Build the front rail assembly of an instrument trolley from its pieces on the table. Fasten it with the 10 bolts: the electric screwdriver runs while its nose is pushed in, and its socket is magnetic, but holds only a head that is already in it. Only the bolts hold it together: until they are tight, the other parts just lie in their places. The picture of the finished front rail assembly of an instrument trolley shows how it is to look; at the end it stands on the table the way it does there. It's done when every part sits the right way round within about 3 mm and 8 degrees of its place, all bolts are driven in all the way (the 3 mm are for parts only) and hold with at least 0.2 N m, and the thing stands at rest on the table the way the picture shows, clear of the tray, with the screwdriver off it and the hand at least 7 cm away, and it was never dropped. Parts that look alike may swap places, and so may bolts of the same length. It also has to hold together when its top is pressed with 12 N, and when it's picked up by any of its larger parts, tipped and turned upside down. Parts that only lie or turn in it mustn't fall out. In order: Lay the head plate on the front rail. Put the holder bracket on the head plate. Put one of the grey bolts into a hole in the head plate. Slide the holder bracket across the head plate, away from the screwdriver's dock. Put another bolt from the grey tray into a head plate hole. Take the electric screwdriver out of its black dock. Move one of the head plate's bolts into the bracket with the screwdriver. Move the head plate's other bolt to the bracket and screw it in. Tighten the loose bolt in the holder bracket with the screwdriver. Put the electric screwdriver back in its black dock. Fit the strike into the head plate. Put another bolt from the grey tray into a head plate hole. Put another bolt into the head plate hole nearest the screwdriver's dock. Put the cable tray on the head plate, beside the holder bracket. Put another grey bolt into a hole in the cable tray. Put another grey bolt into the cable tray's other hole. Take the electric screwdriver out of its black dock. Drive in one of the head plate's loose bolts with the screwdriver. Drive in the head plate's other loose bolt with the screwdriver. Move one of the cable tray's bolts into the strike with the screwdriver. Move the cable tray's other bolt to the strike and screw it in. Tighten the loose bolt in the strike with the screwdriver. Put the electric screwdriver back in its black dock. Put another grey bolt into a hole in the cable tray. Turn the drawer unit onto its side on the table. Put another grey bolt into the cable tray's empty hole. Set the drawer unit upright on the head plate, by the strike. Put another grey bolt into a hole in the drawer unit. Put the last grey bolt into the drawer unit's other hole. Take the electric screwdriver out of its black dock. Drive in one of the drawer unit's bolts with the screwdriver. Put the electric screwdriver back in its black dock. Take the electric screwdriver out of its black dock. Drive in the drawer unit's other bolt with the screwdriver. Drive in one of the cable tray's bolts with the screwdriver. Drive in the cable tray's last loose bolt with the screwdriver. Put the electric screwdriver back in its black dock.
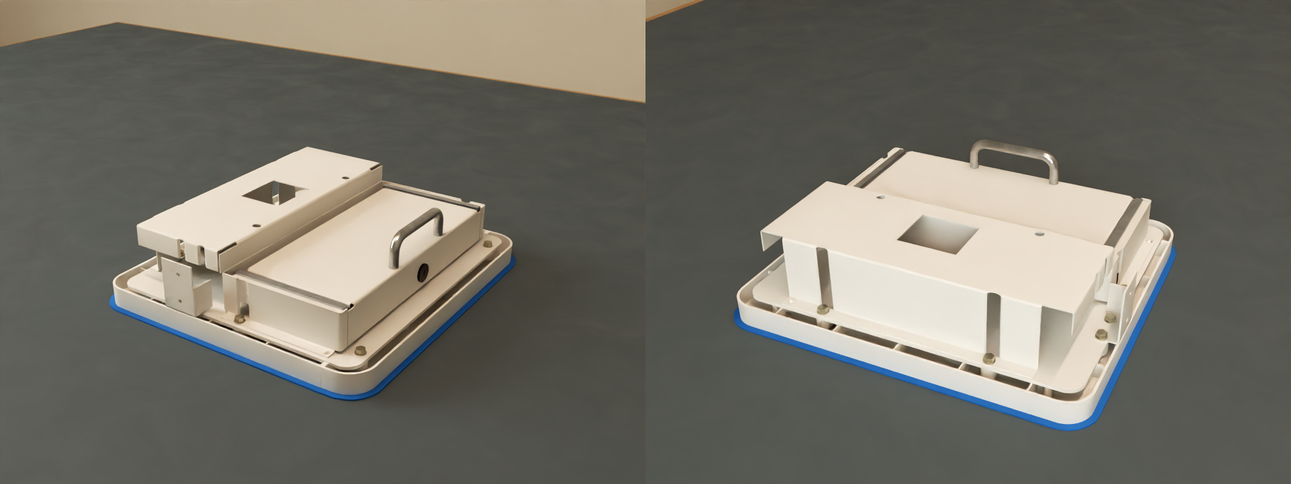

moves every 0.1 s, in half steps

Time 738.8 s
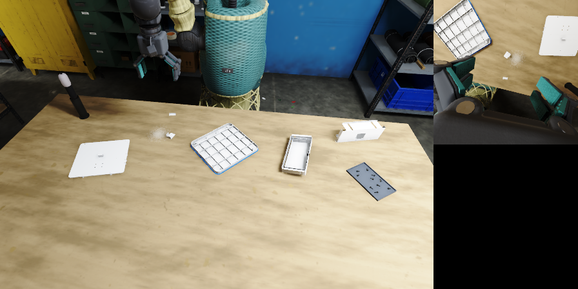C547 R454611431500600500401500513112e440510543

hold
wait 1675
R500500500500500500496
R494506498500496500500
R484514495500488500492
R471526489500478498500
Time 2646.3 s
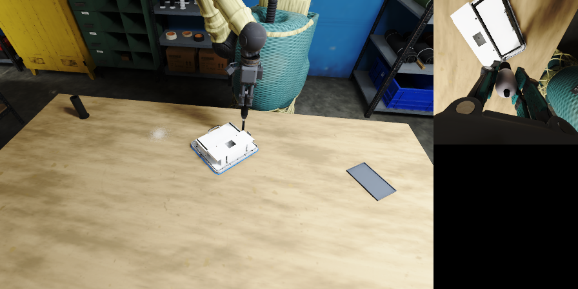C547 R531636433499600500513500599032e472529525

hold
hold
hold
hold
hold
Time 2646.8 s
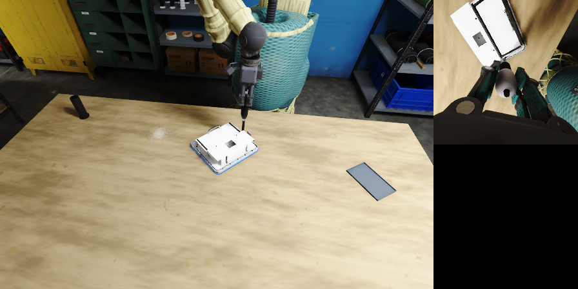C547 R531636433499600500513500599032e472529525

hold
hold
hold
hold
hold
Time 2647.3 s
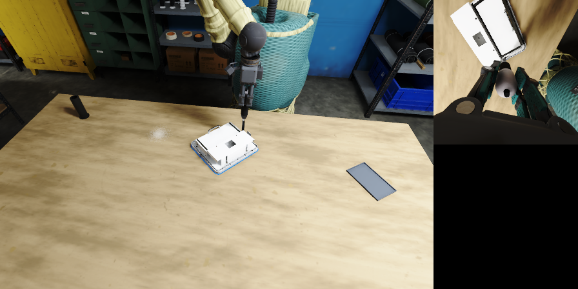C547 R531636433499600500513500599032e472529525

hold
hold
hold
hold
hold
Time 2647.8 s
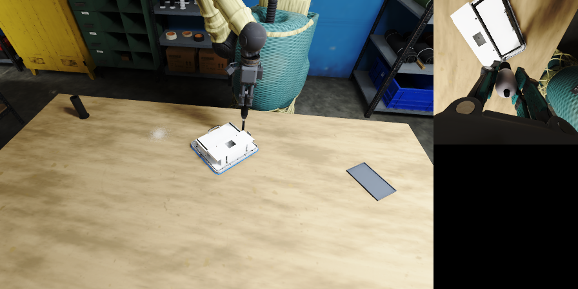C547 R531636433499600500513500599032e472529525

hold
hold
hold
hold
hold
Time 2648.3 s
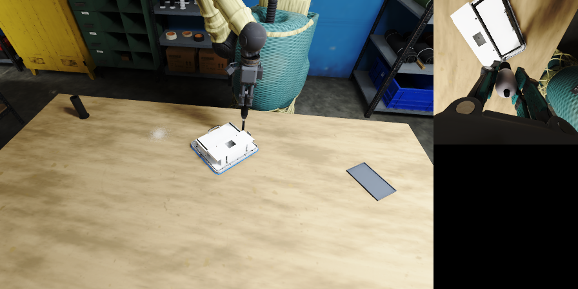C547 R531636433499600500513500599032e472529525

hold
hold
hold
hold
hold
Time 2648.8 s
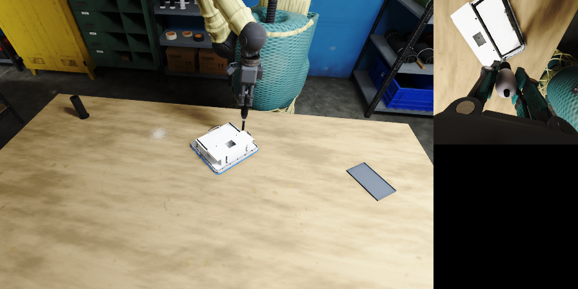C547 R531636433499600500513500599032e472529525

hold
hold
hold
hold
hold
hold
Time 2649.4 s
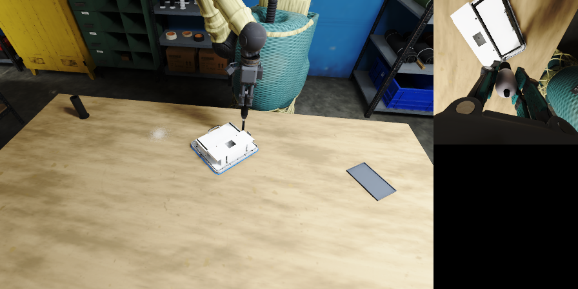C547 R531636433499600500513500599032e472529525

hold
hold
hold
hold
hold
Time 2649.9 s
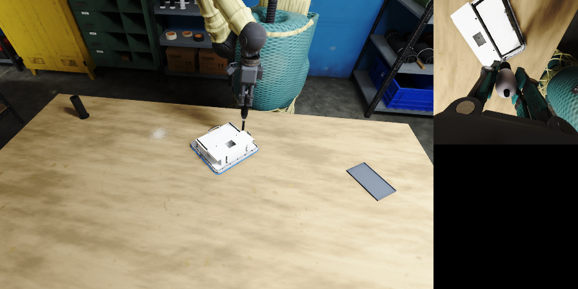C547 R531636433499600500513500599032e472529525

hold
hold
hold
hold
hold
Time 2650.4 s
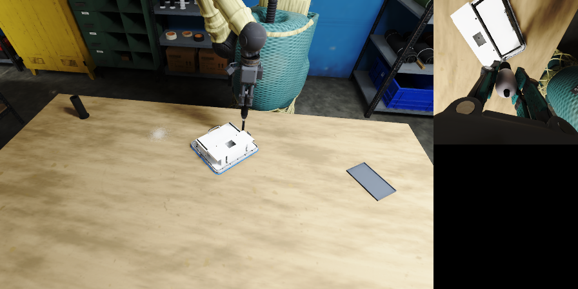C547 R531636433499600500513500599032e472529525

hold
hold
hold
hold
hold
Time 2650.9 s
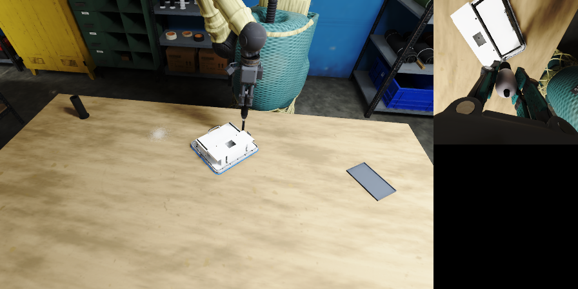C547 R531636433499600500513500599032e472529525

hold
hold
hold
hold
hold
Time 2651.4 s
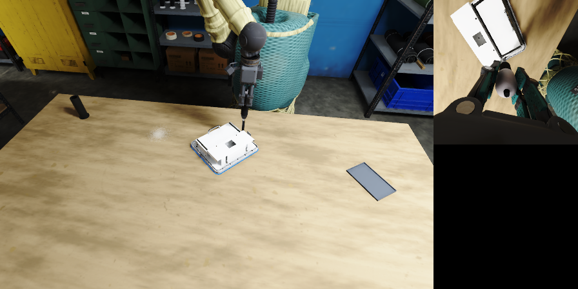C547 R531636433499600500513500599032e472529525

hold
hold
hold
hold
hold
hold
